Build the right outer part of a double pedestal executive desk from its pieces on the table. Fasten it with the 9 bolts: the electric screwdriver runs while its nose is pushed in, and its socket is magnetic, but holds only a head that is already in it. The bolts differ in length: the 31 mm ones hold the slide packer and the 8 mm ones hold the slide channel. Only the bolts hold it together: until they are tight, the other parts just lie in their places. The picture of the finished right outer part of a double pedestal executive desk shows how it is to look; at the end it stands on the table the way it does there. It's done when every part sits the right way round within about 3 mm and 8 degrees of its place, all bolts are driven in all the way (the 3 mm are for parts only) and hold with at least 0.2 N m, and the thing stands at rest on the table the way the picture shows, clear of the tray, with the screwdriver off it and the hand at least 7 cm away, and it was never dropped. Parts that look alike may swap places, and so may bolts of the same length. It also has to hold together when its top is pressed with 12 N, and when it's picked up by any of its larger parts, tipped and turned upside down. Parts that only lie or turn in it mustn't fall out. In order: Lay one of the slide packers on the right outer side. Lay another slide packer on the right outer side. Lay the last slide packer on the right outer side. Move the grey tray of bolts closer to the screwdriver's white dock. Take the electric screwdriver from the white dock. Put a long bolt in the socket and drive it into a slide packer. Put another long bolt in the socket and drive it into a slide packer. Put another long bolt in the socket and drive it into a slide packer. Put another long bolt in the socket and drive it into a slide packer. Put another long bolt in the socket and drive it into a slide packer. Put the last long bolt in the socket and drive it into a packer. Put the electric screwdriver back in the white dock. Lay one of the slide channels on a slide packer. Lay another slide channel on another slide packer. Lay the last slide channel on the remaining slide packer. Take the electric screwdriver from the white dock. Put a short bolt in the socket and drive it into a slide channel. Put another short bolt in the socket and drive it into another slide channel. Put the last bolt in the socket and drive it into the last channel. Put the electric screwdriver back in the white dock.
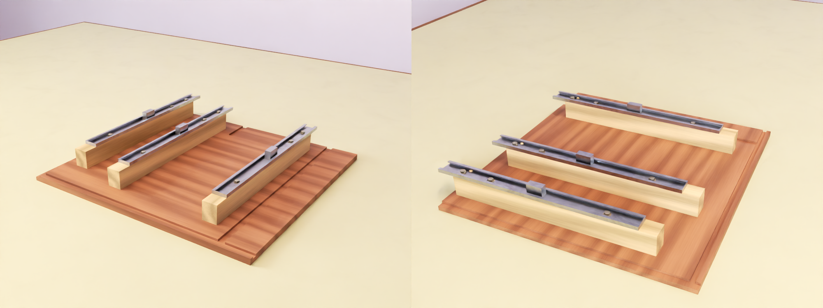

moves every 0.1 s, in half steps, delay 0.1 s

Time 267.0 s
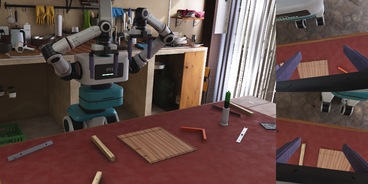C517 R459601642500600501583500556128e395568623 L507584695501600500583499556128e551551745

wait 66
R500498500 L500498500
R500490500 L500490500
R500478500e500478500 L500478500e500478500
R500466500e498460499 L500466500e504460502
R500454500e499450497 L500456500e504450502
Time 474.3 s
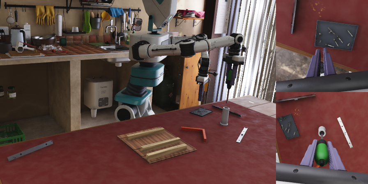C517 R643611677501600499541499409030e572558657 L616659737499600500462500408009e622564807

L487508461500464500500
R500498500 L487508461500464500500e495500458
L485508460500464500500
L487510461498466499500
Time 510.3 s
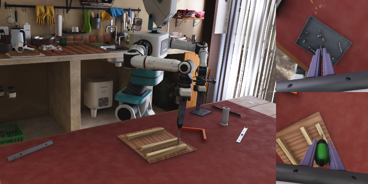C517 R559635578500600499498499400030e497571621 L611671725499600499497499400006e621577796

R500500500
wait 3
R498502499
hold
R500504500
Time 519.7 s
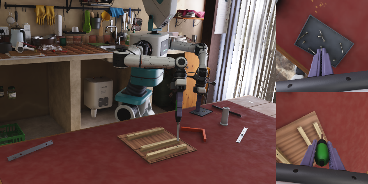C517 R558633591500591458497458409030e483571624 L611674726499600499497499400002e621579796

R521498516503494499500 L498462499500502500500
R530496525505492498500 L499448497497504501500
R535496529505492498500 L499448497495508502500
R543494535507490499500 L499458493490514502500
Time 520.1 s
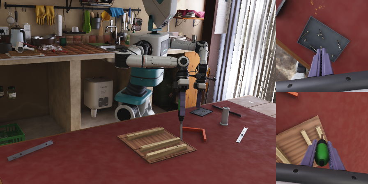C517 R564632595503592461502460408030e487572623 L611664725499600497494497400002e621574799

R550494540509488500500 L500470489485520504500
R552496545510488498500 L499484487480524504500
R551496547508486497500 L498494486479526503500
R550492549508486497500 L498498486477526503500
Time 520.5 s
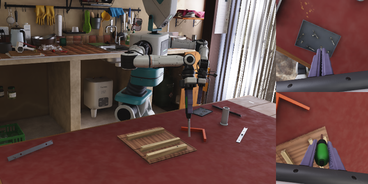C517 R575632605508594467510467406030e495573621 L611660723494599484477483404002e622574806

R550488549509486500500 L498498486475526502500
R550486549509486500500 L498498486476526500500
R548486550507486499500e543494497 L498496486476526500500
R544486553507486499500 L498496486474526499500
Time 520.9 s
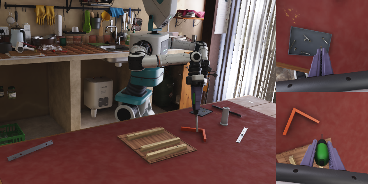C517 R586629616511596474520473406030e505573620 L610659720489594468458467415002e622578814

R544488553509484500500 L498496486473524497500
R541488556508484501500 L498498486474524495500
R538486557506486501500 L498496484474524495500
R535484558506486501500e542492504 L498496486474524495500
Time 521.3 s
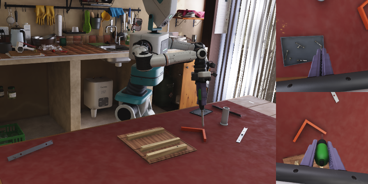C517 R595626628513597481531478408030e515572620 L610658716484587453442453433002e621583822

R533482559506484501500 L498496486475522493500
R531480558506484501500 L499496487473522492500
R529480557506484501500 L499496488473522492500
R527480561505484502500 L499494487474520490500
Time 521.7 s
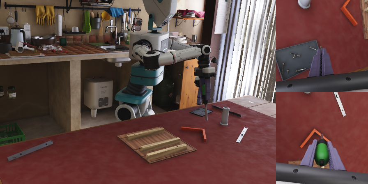C517 R602623641514598488542483411030e524571622 L609657713480577440429446455002e619588828

R527480563505484502500 L498494486472520489500
R524480564505484502500e544488514 L498494486472520489500
R521478565505482504500 L497494488473518488500
R517478565505482504500 L499492488471516487500
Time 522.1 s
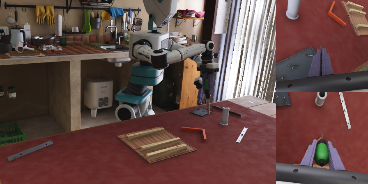C517 R607618655513599493554487417030e535569625 L608656710476565428419445477002e616595832

R515478564505484502500 L499494487471516487500
R512478565503484503500 L499494487472516485500
R510478566503482503500 L499494488470516484500
R508478565503482503500 L500494489470514484500
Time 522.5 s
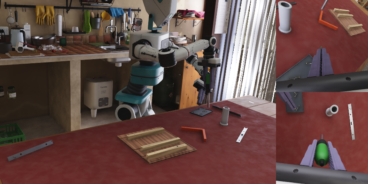C517 R610614670510599497565491424030e544567630 L608655708472551419412452499002e610605835

R503478565502482505500e539480526 L497492488470512484500
R501478566502482505500e534466526 L497492488471510482500
R497478565502482505500e531464527 L496492489469510481500
R493478565500482504500 L499490488469510481500
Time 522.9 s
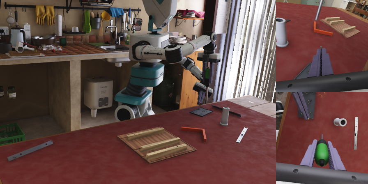C517 R610609684506600500575495434030e552561636 L608653705470535411408465517002e604617835

R492480562500482504500e530464531 L499494488471508482500
R492480556500484504500 L499492488472506480500
R493484549500486504500 L498492490470504480500
R495490540500490504500 L500494491471504482500
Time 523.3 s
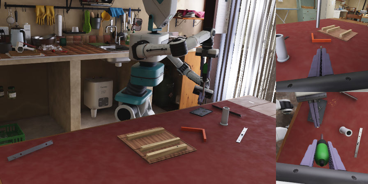C517 R608605697503600500583497444030e559555642 L607651703469519407405484528002e596627833

R496494529500492504500 L499494493474504484500
R495498520501494503500 L499494493480502486500
R499500513500496500500 L500496496484500491500
R500502509500498500500 L501498498492500494500
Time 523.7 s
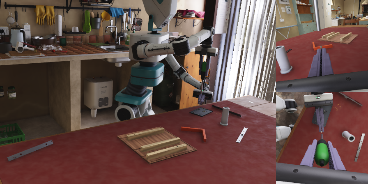C517 R608605702501600500585499448030e561555645 L607650701469507405405498531002e590633829

R500502504 L500500500497500497500
R500502500
hold
hold
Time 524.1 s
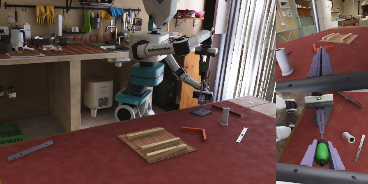C517 R608605702501600500585499448030e562555645 L607650701469506405405500531002e589633828

L500500500500502500500
hold
hold
hold
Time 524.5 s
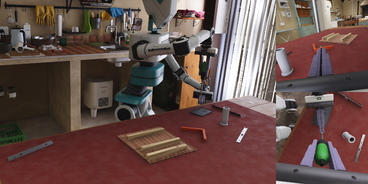C517 R608605702501600500585499448030e562555645 L607650701468506405405500532002e590633828

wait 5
R499508502
R497520501
R498528499
R502528501e499506497
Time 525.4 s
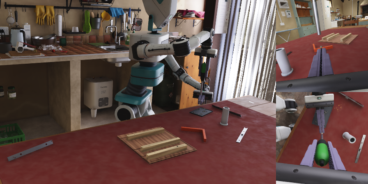C517 R608609702501600500585499448030e562557644 L607650701468506405405500532002e590633828

R501524503
R499520502498500499500
R498514499
R498510499 L500498500
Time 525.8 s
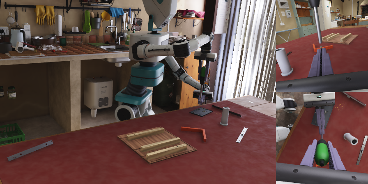C517 R608614703501600499585499448030e562558644 L607650701468506405405500532002e590633828

R500508500
R500508500
R500508500
R500510500
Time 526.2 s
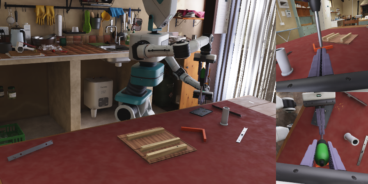C517 R608616703501600499585499448030e562559644 L607651701468506405405500532002e590633828

R500512500
R500514500
R500516500
R500516500
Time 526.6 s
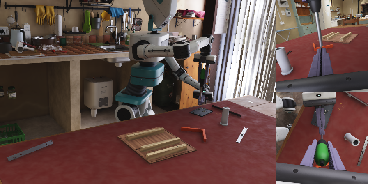C517 R608617703501600500585499448030e562560644 L607651701468507405405500532000e590633828

L498494499496500500490
hold
hold
R500508500
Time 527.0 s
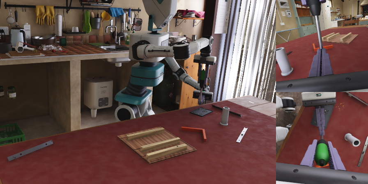C517 R608618703500600500585500448030e562560644 L607650701468506405405500532000e590633828

R500502500
R498496499
R499496497
R501498498
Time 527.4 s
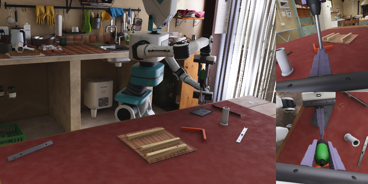C517 R608617703501600500585499448030e562560644 L607650701468506405405500532000e590633828

R500500500
hold
L500500500
hold
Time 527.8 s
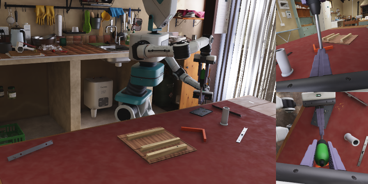C517 R608617703501600499585499448030e562560644 L607650701468505405405500532000e590633828

hold
hold
hold
hold
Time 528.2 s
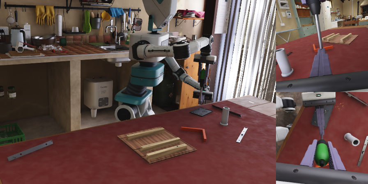C517 R608617703501600499585499448030e562560644 L607650701468505405405500532000e590633828

hold
hold
hold
hold
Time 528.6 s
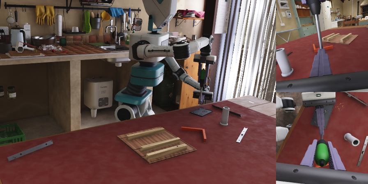C517 R608617703501600499585499448030e562560644 L607650701468505405405500532000e590633828

hold
hold
hold
L500500500500500500520
